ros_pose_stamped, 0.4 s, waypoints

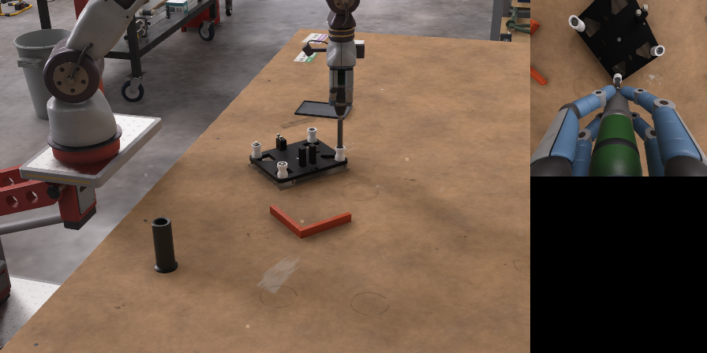R 861 234 188, 0 0 -100, -23 97 0, 5, tips 21 -11 145, 18 10 145, -18 4 145, -18 -7 146. Base. Camera 1272 -1524 928, -29 84 -46, 95 31 -4
pose: {position: {x: 0.8609, y: 0.2335, z: 0.1875}, orientation: {x: -0.116, y: 0.993, z: 0.000, w: 0.001}}
gripper: {position: 0.0050}
thumb: {thumb_x: 0.0209, thumb_y: -0.0110, thumb_z: 0.1447}
index: {index_x: 0.0184, index_y: 0.0101, index_z: 0.1454}
middle: {middle_x: -0.0184, middle_y: 0.0039, middle_z: 0.1453}
ring: {ring_x: -0.0184, ring_y: -0.0070, ring_z: 0.1455}
base: {forward: 0.0000, left: 0.0000, turn_left: 0.000}

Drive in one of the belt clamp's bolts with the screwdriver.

pose: {position: {x: 0.8609, y: 0.2335, z: 0.1935}, orientation: {x: -0.116, y: 0.993, z: 0.000, w: -0.002}}
gripper: {position: 0.0000}
thumb: {thumb_x: 0.0186, thumb_y: 0.0108, thumb_z: 0.1323}
index: {index_x: 0.0184, index_y: -0.0225, index_z: 0.1238}
middle: {middle_x: -0.0184, middle_y: -0.0275, middle_z: 0.1221}
ring: {ring_x: -0.0184, ring_y: 0.0255, ring_z: 0.1237}
base: {forward: 0.0000, left: -0.0003, turn_left: 0.000}
